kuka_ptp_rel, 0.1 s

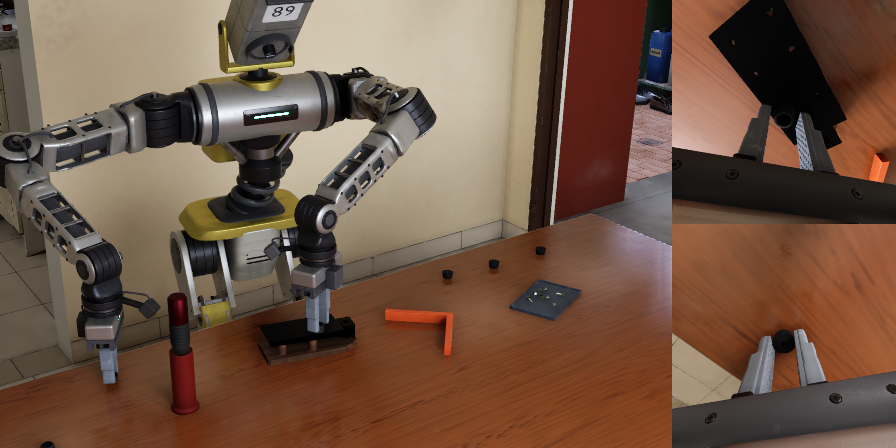R joints 85 75 -109 97 -94 67 -46, 397 -420 22, -1 0 -100, 93 -36 0, 22. L joints 99 -3 -121 74 -70 64 -72, 453 -48 66, 0 0 -100, -63 78 0, 28. Torso joints 365. Base. Camera 1903 -668 916, -84 38 -39, 41 91 0

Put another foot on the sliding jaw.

R: PTP_REL {A1 0.65, A2 0.69, A3 0.75, A4 1.11, A5 0.55, A6 0.45, A7 0.11}
R: GRIP(18.4)
L: PTP_REL {A1 0.93, A2 0.98, A3 0.70, A4 0.82, A5 0.58, A6 0.47, A7 0.09}
L: GRIP(42.1)
